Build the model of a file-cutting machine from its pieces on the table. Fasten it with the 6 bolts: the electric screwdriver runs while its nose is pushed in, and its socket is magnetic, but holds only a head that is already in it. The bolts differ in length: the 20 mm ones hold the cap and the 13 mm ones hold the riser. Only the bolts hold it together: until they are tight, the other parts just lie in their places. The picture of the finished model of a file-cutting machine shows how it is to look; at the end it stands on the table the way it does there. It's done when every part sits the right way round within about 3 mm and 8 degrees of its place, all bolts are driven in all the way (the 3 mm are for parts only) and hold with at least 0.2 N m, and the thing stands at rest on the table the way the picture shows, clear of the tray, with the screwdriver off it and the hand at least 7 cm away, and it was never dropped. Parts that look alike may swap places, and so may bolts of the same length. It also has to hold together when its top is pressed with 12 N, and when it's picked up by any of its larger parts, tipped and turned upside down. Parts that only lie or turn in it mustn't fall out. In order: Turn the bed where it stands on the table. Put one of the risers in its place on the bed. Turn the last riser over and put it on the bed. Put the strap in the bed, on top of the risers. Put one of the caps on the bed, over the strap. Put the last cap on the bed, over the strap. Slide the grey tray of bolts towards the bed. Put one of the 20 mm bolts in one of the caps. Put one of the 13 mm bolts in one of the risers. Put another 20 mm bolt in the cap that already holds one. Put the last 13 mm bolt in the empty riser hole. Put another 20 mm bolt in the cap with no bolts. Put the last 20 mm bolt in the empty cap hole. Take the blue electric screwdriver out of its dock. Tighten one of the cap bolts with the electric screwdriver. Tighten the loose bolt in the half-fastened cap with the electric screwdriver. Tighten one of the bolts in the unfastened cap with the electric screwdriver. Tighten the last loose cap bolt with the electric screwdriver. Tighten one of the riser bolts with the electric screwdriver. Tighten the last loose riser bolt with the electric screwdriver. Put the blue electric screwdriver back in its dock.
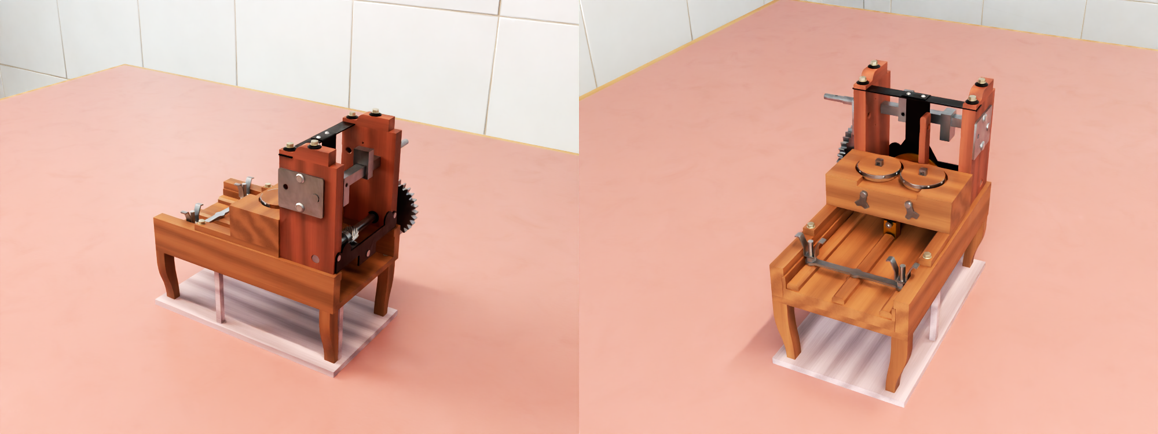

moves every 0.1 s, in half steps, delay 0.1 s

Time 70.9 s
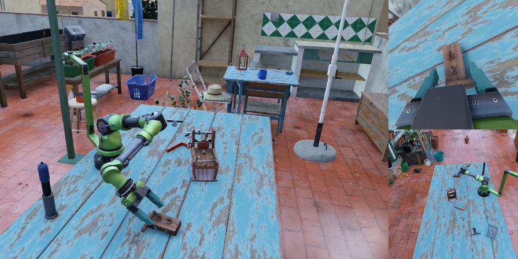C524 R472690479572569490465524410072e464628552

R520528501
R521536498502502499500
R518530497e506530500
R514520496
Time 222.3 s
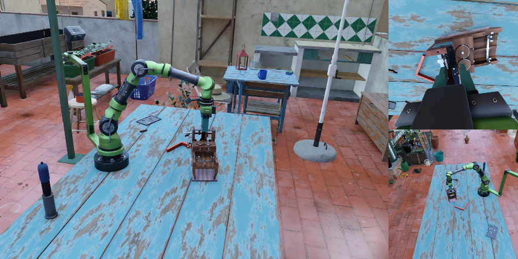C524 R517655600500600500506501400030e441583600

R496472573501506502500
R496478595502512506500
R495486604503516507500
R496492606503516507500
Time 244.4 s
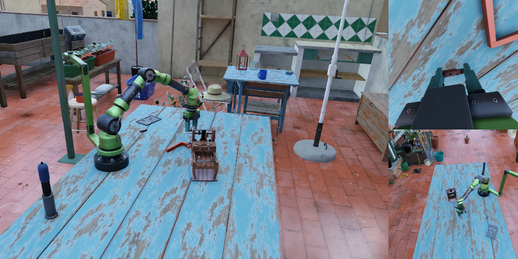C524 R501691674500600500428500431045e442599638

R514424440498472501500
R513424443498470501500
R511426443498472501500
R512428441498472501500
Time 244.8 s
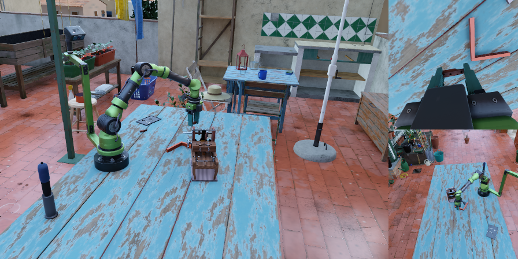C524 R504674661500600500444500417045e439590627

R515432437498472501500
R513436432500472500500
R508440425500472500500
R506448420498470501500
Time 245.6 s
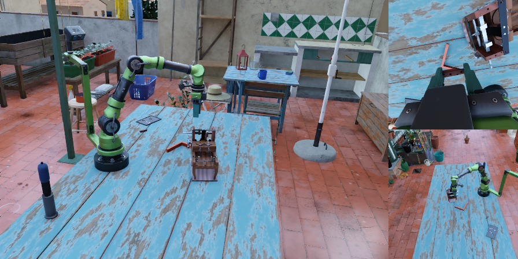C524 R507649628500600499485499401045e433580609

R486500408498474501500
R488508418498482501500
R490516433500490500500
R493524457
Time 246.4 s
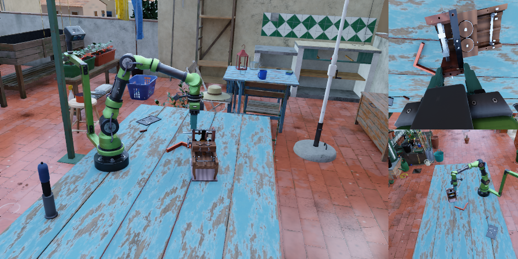C524 R503654603500600498506498400045e428577601

hold
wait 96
R499494507
R498486516500498500500
R496482536500492500500
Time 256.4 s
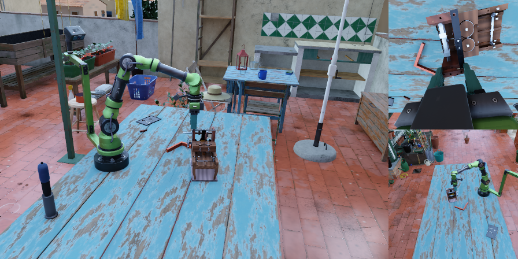C524 R503653604500600498506498400045e428577601

R490486565501482502500
R487496583501470502500
R485504590501460502500
R485514590500454500500
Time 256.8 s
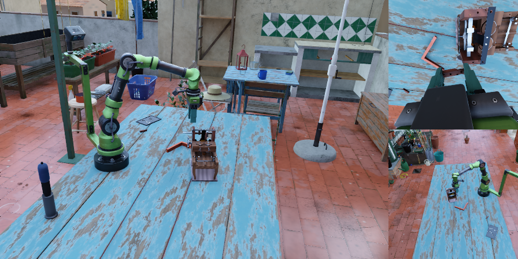C524 R501651619500600499523499403045e427577603

R482528587500452500500
R478542583501452502500
R476552579503452501500
R474560573502452499500
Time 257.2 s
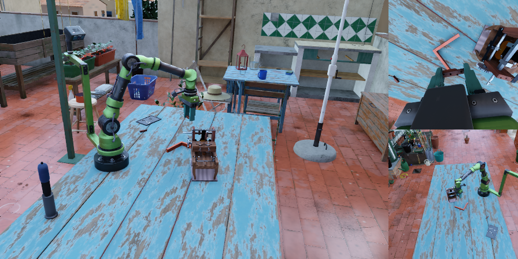C524 R497658638499600498557499418045e429578608

R473564565502452499500
R472568559502452499500
R474574552500452500500
R475578549501452502500
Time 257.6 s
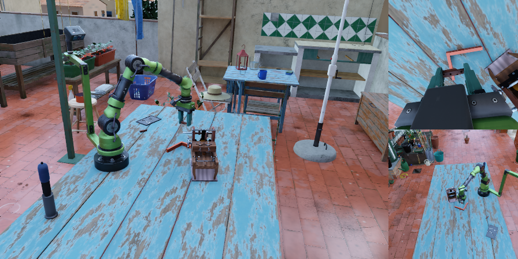C524 R491673652500600499583499444045e432581614

R474578547503452501500
R474578547502454499500
R474578547502458499500
R478570541500468500500
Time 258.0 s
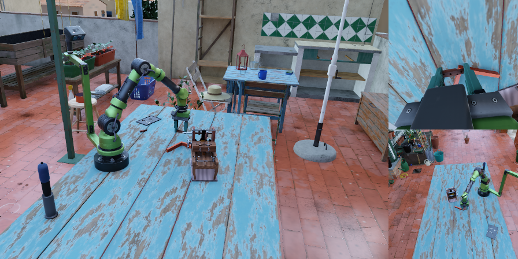C524 R485691663500600500598500478045e438587620

R483556531500482500500
R489540520
R495528509502498499500
R499516503
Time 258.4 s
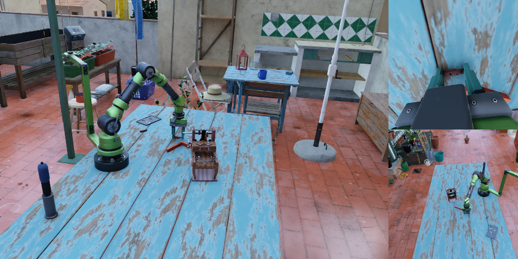C524 R482703669500600500599500490045e443593627

R498506501
hold
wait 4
R502500499500500500517
hold
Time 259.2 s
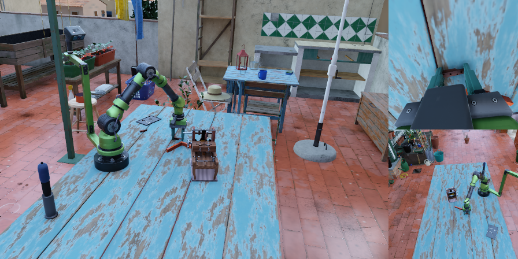C524 R482704669500600500600500490045e443593628

R500500500
hold
hold
hold
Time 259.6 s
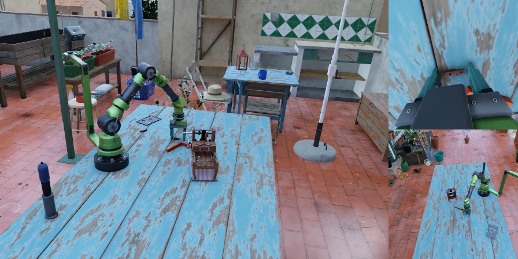C524 R482704669500600500600500490062e443593628

R499500498502500499500
R500498494506500500500
R501496491511500500500
R501496491513500499500
R500498494508500499500
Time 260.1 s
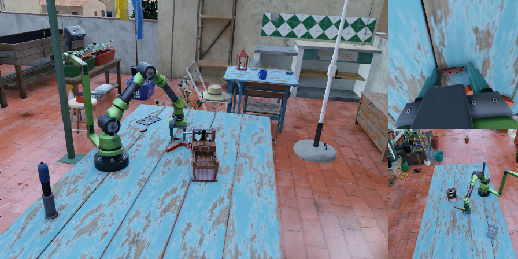C524 R482704668500600505600500490062e443592625

hold
hold
hold
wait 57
R499502498500498500500
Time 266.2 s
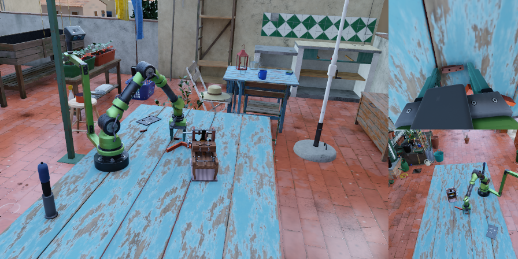C524 R482703667501600508600500490062e443591623

R498502496500496500460
R499502498500496500460
R500500500500498500460
hold
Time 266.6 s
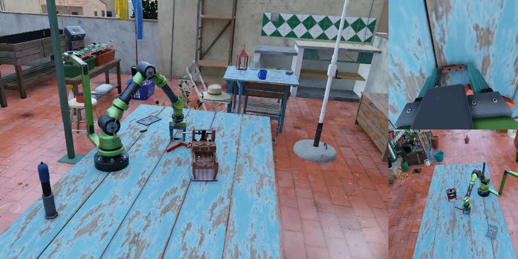C524 R482704667501600508600500493058e444591623

R500500500500502500460
R500500500500502500490
R500500500500500500490
R500500500500500500490
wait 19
R499490498
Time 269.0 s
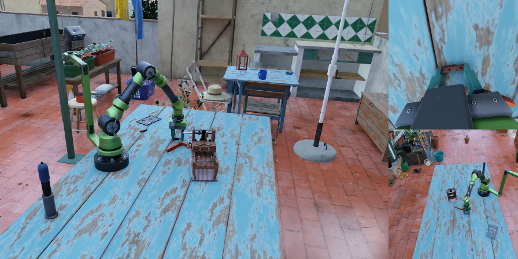C524 R482704667501600508600500492045e444591623

R497472499
R490470496492504506500
R478478489478512515500
R472488485467518520500
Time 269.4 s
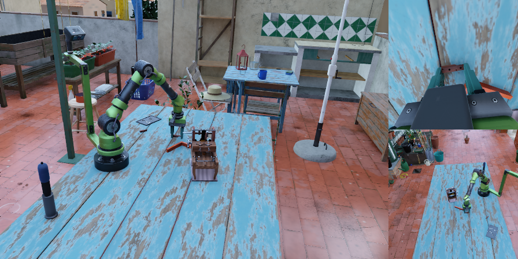C524 R480699666498600504599503489045e441589622

R472494485462520522500
R472498485459520521500
R472500485458520519500
R472500485457518518500
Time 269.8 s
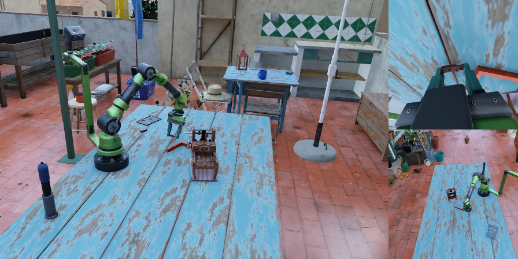C524 R474697663480595476595513472045e443594630

R472500485457518518500
R472502485457518516500
R474504485454518515500
R473502487453516513500
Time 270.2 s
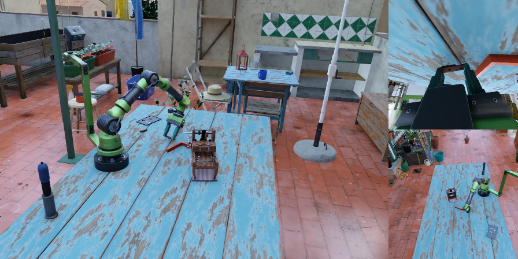C524 R468697660464579451588513455045e445605640

R475502487455514512500
R475506487461512510500
R473508487468508507500
R479512491480504504500
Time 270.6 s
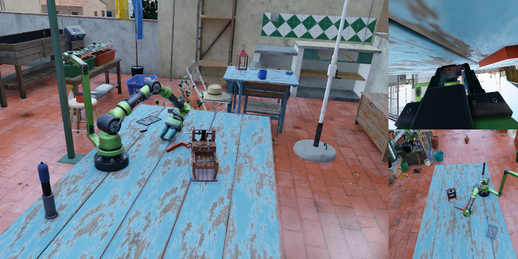C524 R462699657452557433582503443045e447618649

R488516496
R496512500
hold
R500502500
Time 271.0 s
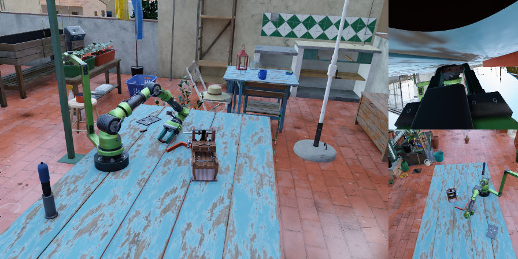C524 R460701656451552430582501442045e447623651

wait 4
R500502500502500499517
hold
R500502500500500500500
hold
hold
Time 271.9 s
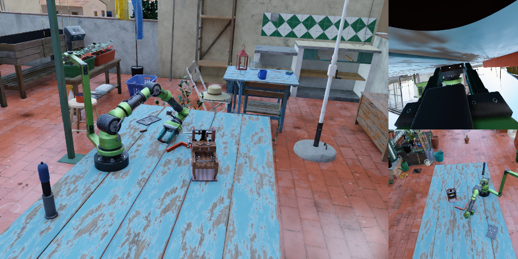C524 R460701656451552431582501442060e447623651

hold
R502498499505500496500
R502496499513500490500
R500498500524500486500
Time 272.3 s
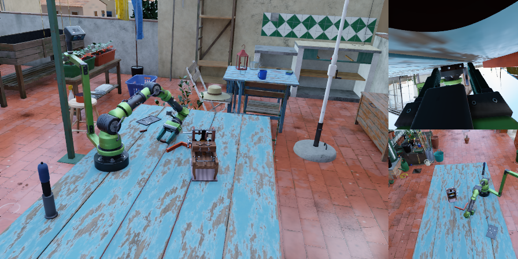C524 R460701656451554431582500442062e447622651

R500500500532500478500
R501502502537500474500
R503504503541500472500
R503504503541500472500
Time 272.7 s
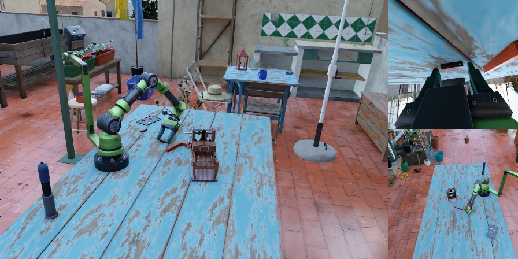C524 R460701656462575446582501443062e443607644

R503504503541500472500
R503506503542498472500
R501506502542498470500
R501504502540500471500
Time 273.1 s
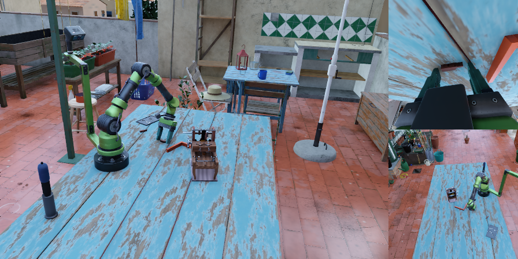C524 R460702656480594473582501443062e436592633

R503502503539500473500
R503500503532498478500
R503500501524498484500
R502500499515500489500
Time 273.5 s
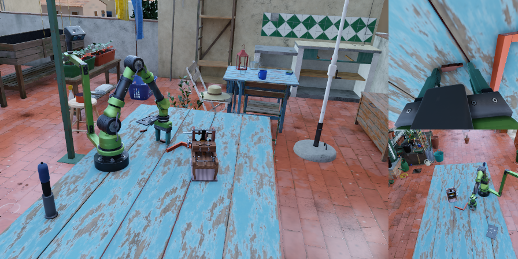C524 R461703657500600500582500443062e429583623

hold
R501500502
hold
hold
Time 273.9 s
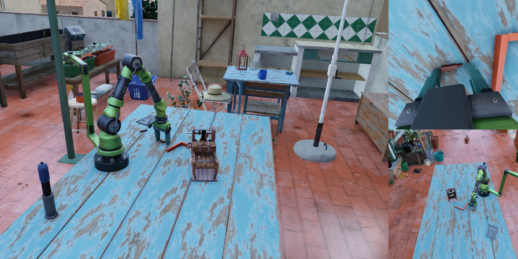C524 R461703657505600507582500443062e428582620

hold
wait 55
R499502503500504500500
R499502503500504500460
R498502501500502500460
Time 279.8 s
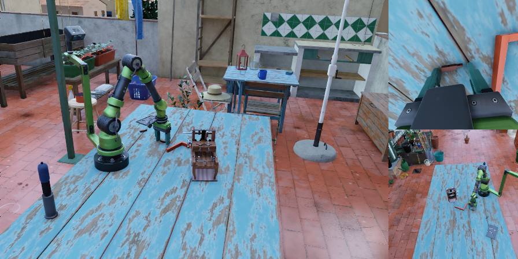C524 R461703657505600507582500442062e428582621

R500500500500500500460
R500500500
R500500500500500500460
R500500500500500500490
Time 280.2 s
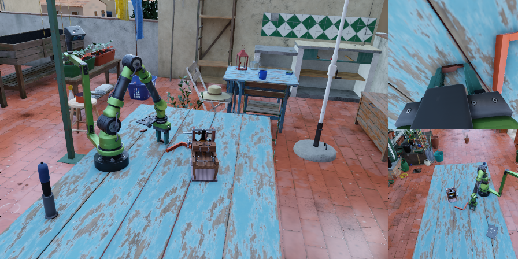C524 R461703657505600507581500442046e428582621

R500500500500500500490
R500500500500500500490
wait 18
R500496500
R499480498
R500468494494500502500
R502476488478496509500
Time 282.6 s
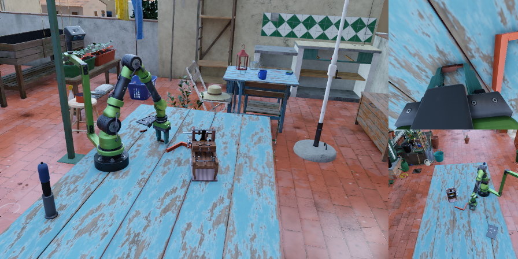C524 R461701657505600507581500442045e427581620

R500486485463492515500
R499494481456490518500
R501498480452490520500
R499500481453490522500
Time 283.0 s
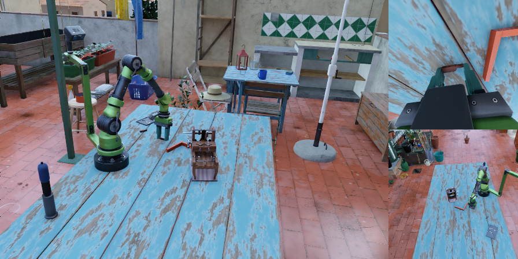C524 R461697654495598483584495447045e428584625

R499500481453490524500
R499500481453490524500
R499502481453490524500
R499502481454492525500
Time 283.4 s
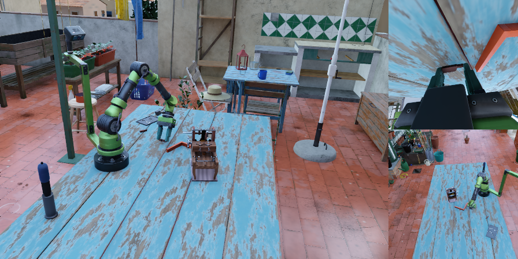C524 R461697650481584449590493456045e435595638

R499502481458494524500
R499506481463494522500
R500510485472496516500
R501516491486498508500
